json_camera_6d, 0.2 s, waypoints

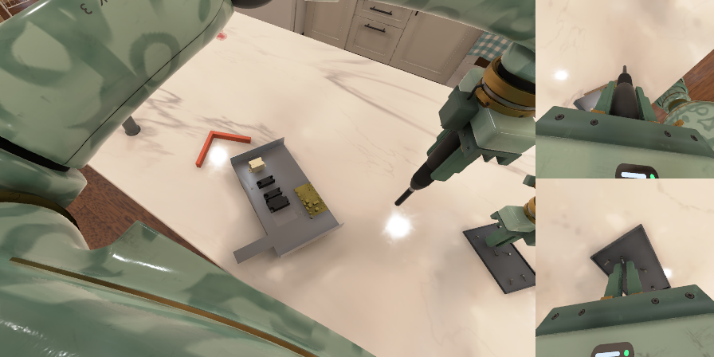R 541 149 585, -1 61 80, 100 8 -5, 9. L 263 -25 376, -1 53 85, -20 83 -52, 34. Base. Head 28 58. Camera 600, 0 -53 -85
{"right": {"position": [0.541, 0.149, 0.585], "rotation": [0.095, -0.792, 0.603, 0.995, 0.081, -0.050], "gripper": 0.009}, "left": {"position": [0.263, -0.025, 0.376], "rotation": [0.980, 0.173, -0.098, -0.199, 0.831, -0.520], "gripper": 0.034}, "base": [0.000, 0.000, 0.000], "head": [0.490, 1.011]}

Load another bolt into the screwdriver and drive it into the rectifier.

{"right": {"position": [0.540, 0.149, 0.587], "rotation": [0.094, -0.793, 0.602, 0.996, 0.080, -0.050], "gripper": 0.009}, "left": {"position": [0.263, -0.026, 0.376], "rotation": [0.980, 0.173, -0.098, -0.199, 0.831, -0.520], "gripper": 0.025}, "base": [0.000, 0.000, 0.000], "head": [0.489, 1.011]}
